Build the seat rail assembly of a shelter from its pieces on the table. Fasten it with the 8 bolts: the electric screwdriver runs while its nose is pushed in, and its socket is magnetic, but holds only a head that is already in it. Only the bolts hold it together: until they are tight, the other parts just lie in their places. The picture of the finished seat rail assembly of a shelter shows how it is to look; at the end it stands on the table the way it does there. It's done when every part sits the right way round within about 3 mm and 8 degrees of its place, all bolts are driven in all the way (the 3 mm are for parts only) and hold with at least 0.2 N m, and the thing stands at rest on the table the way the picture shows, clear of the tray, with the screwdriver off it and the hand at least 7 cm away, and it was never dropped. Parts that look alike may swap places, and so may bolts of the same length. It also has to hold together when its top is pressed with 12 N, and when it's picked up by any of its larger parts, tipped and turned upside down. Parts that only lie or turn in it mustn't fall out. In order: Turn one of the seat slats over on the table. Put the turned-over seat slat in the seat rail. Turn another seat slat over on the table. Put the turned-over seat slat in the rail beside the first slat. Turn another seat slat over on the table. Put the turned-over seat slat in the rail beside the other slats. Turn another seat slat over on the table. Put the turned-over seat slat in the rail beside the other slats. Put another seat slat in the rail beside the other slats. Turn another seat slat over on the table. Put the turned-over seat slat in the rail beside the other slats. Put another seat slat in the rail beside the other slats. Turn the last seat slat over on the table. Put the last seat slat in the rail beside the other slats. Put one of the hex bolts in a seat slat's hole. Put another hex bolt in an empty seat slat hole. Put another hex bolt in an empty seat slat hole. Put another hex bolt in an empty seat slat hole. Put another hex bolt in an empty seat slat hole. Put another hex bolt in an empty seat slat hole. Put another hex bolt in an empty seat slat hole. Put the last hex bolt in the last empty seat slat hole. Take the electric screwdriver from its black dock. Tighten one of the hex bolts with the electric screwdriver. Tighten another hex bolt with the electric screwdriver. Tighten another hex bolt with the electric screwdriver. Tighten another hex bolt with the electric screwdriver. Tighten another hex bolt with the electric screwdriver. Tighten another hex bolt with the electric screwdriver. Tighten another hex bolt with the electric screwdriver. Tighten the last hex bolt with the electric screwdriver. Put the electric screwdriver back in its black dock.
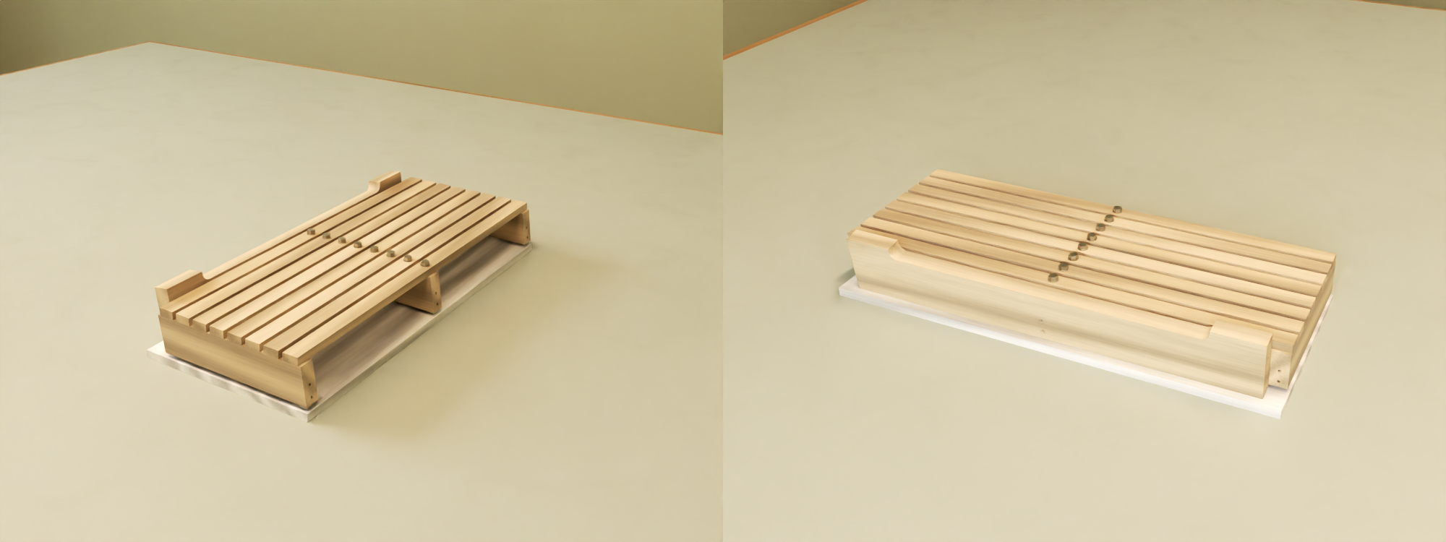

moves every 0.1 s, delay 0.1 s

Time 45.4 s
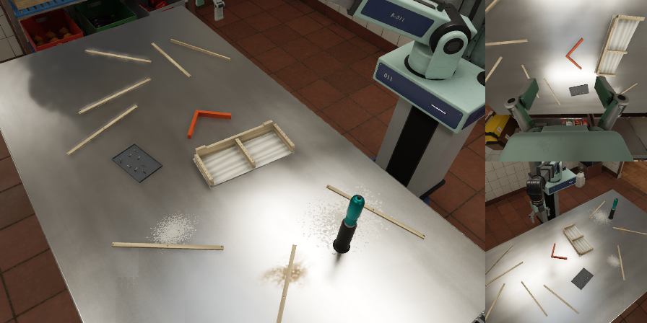C549 R480654534499600501558501418096e503606533

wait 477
B500494500
B500484500
B500471500
B500459500
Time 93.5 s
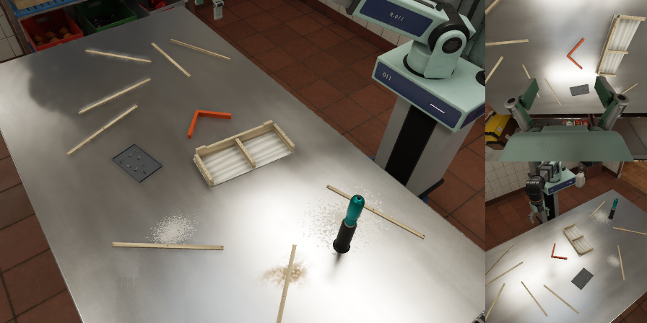C549 R477654537499600501558501418096e500606538

B500449500
B499442500
B499438500
B500437500
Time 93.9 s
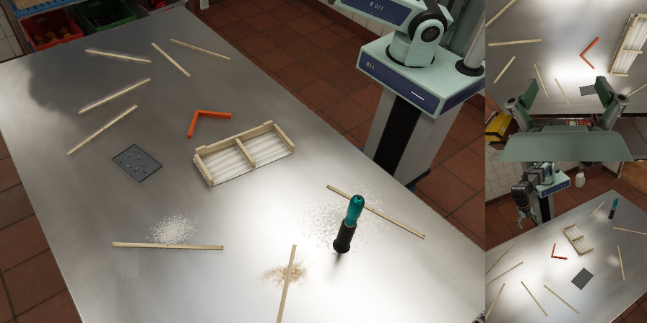C549 R466654553499600501558501418096e490606553

B500438500
B500441501
B500447501
B499455500
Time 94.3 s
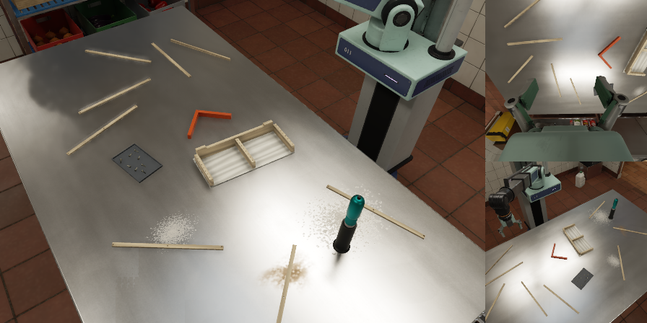C549 R450654576499600501558501418096e474606575

B499465500
B500477500
B500490500
hold
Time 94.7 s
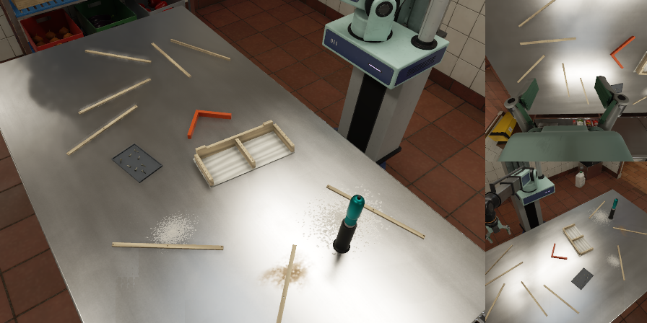C549 R441654589500600500558501418096e465606589

hold
hold
hold
hold
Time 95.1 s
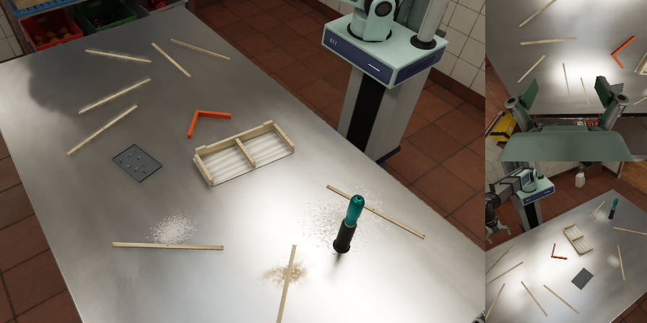C549 R441654589499600501558501418096e465606588

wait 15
R500501500500500500496
R498507499
R495515498500499500489
R490528496
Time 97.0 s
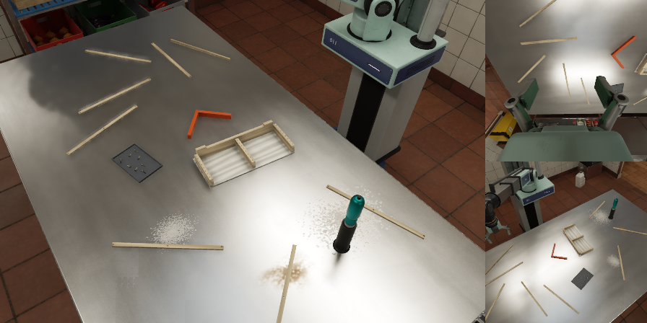C549 R441655589499600501558501418086e464607588

R486540494500498500492
R482551493
R478557493500498500493
R478559493500498500500
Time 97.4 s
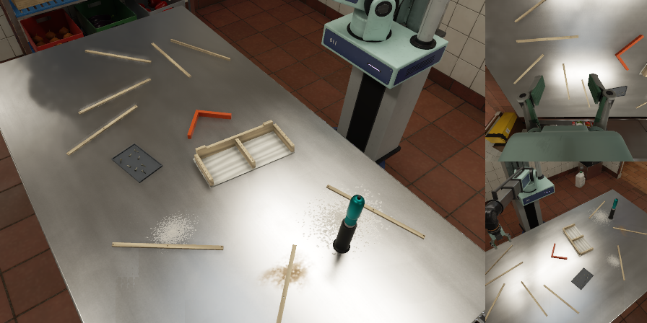C549 R436669587500600501559501420071e459621586

R478560492500497500492
R478559491
R477560491500498501493
R475560491500498501500
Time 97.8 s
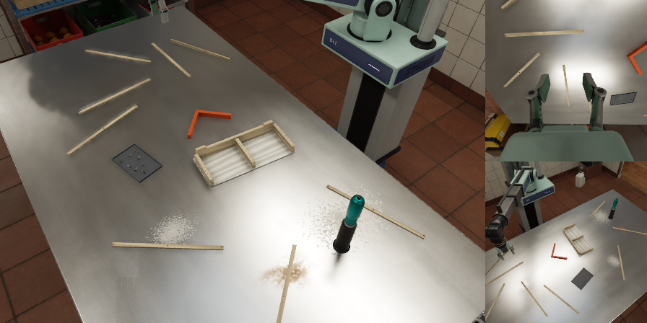C549 R428689584500600501562501421053e452639584

R475561492500497501493
R476561491
R477561491500497500493
R478560490
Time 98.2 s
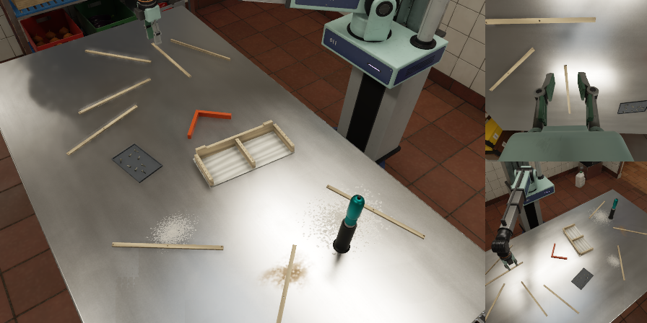C549 R421707581499600501564501423041e446652582

R480558491500498500497
R482552491500498500500
R485544492
R488532493
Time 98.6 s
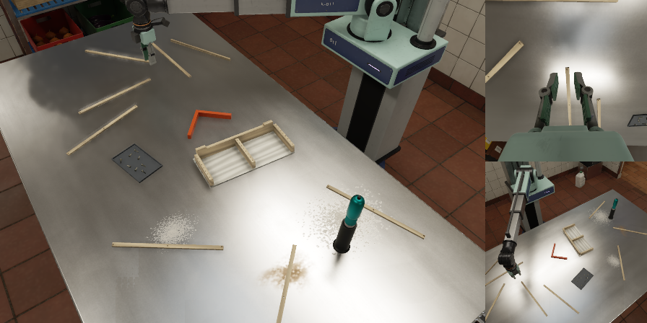C549 R413729578500600501566501425029e438673578

R492523496500499501500
R495513498
R498506499500499500503
R499502500500500500500
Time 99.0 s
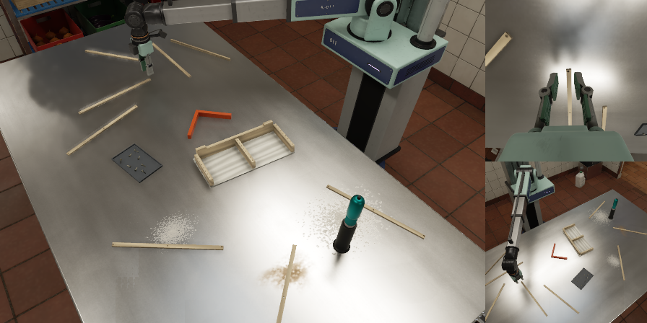C549 R410737576499600501567501426029e436678577

hold
R500500500500500500494
hold
hold
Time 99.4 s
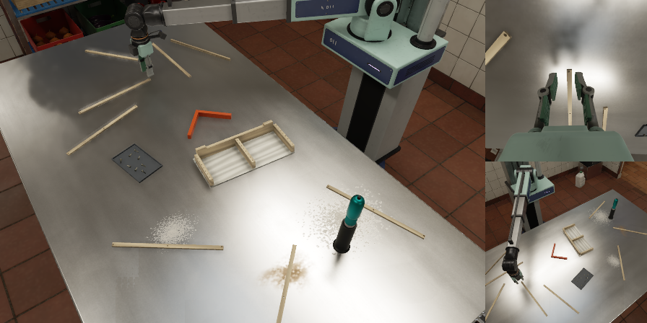C549 R410737576499600501567501426032e435678577

hold
hold
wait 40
R500502500500500500503
R501507499
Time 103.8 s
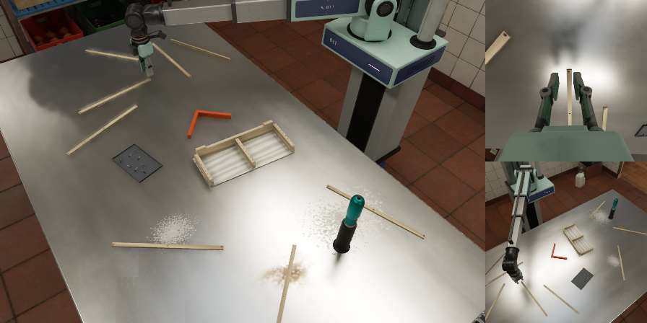C549 R410737576499600501567501426026e435678577

R501511498500501500495
R502513496
R502512497
R502512497
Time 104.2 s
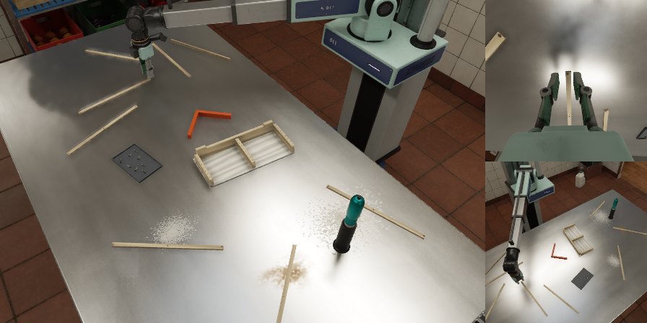C549 R411740576499600501566501425022e436681577

R502511499
R501509499
R500507499
hold
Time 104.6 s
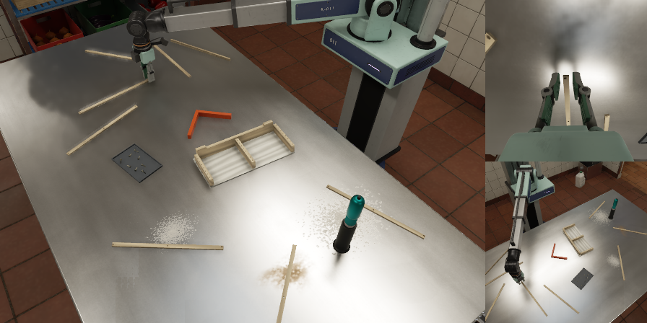C549 R411744575499600501566501425023e436685576

R500503500
hold
R500502500500500500487
hold
hold
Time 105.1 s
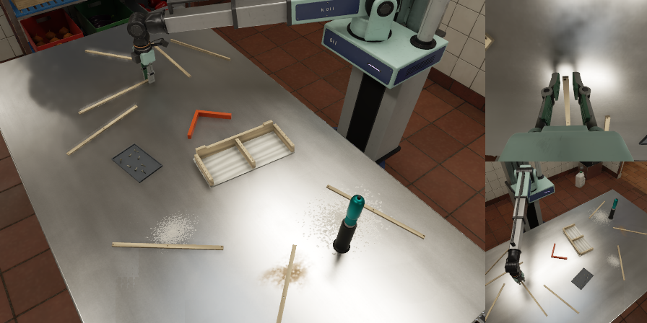C549 R411745575499600501566501425023e436685576

hold
R499501501
hold
R499501501500500500497
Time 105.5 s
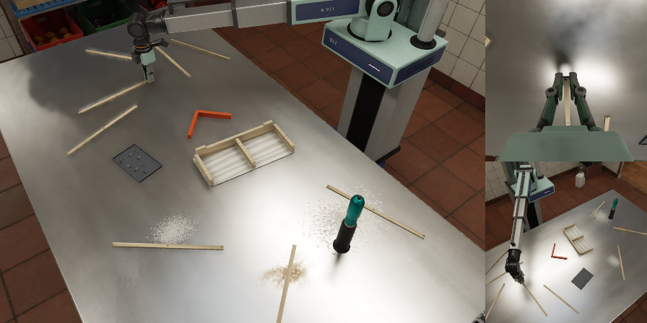C549 R411745575499600501566501425011e436685576

R499501501500500500507
hold
hold
hold
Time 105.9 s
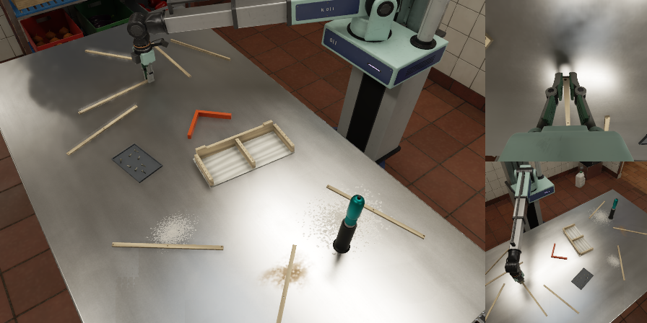C549 R411745575499600501566501425011e436685576

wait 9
R500494500501500499500
R500481500502500498500
R500464499504500495500
R500449499506500494500
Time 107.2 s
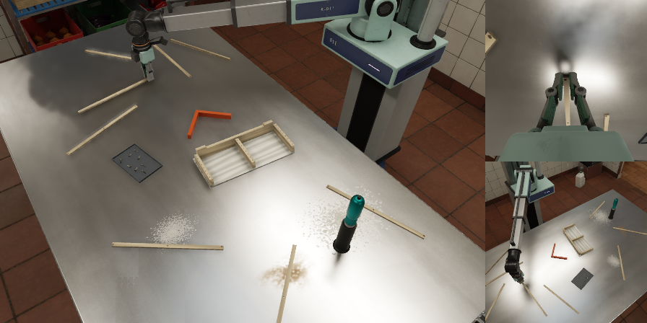C549 R411739575502600503566501425011e435680575

R500441500507499492500
R500437500508497491500
R500435500509494490500
R500435500510491490500
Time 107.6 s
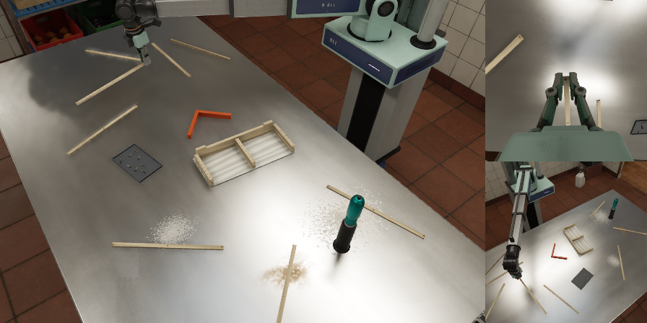C549 R411719575511599512569501427011e430663570

R501436499512485489500
R501439500515478487500
R501443499518472487500
R503448498519468488500
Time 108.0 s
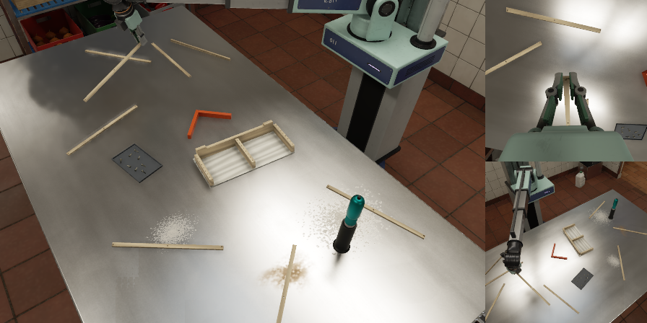C549 R412698575519593531583501445011e425647560

R506452497519466491500
R508456497519465493500
R508460498519465496500
R509463500518465497500
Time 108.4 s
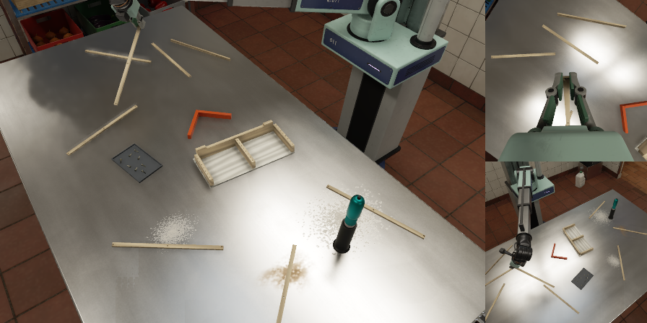C549 R414682574509582557598501482011e433639547

R510465502518464499500
R511466503518464501500
R512468503518464504500
R513470502518465506500
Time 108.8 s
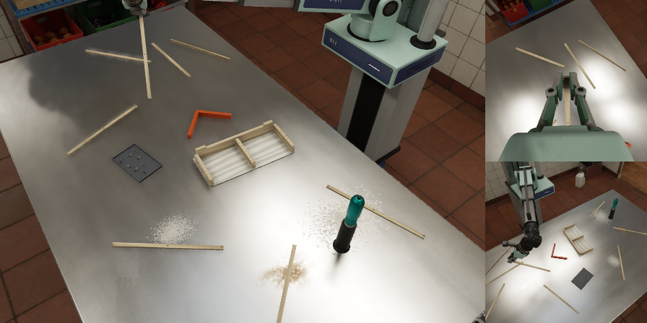C549 R417672574486570570598500519011e446636541

R515471502518465508500
R517471502518466510500
R518473503519467513500
R519478503520469516500
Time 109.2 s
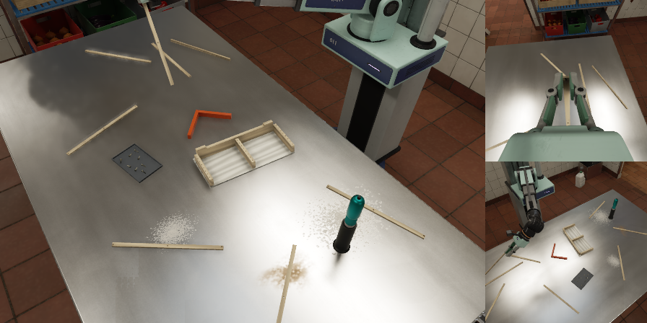C549 R423661575447549569580501561011e476637543

R520490503522475520500
R523506502523483524500
R523520501523490526500
R522529501522495526500
